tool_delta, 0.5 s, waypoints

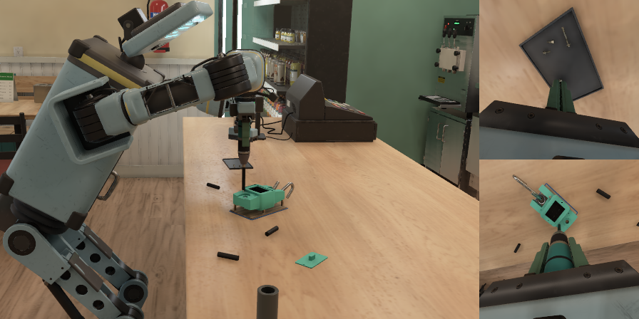R 23 356 1563, 2 100 1, 9 1 -100, 37. L 23 554 2128, 0 100 0, -87 1 50, 2. Base. Camera 578, 1 26 97, 100 -2 0

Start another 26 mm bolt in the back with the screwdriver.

R503502504500499500463 L500500500500500500498 B500500500
